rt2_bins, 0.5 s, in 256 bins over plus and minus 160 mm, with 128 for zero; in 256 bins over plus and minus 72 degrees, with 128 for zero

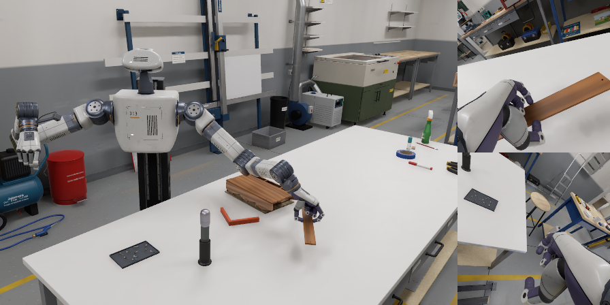R 501 -340 258, 0 0 -100, 94 34 0, 30, tips 16 16 107, 16 79 108, 6 44 74, -10 40 66, -21 39 60. L 573 679 73, 17 1 -98, -12 -99 -4, 19, tips 17 -23 107, 18 -70 108, 6 -45 63, -10 -43 56, -22 -42 51. Base. Camera 1897 305 815, -94 5 -33, 4 100 3

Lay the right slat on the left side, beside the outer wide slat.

0 128 128 128 128 128 128 175 128 128 128 128 128 128 128 128 128 128 128 128 128 128 128 106 72 137 128 128 73 244 128 128 128 128 128 128 128 128 128 128 128 128 128 128 128 128 128 128
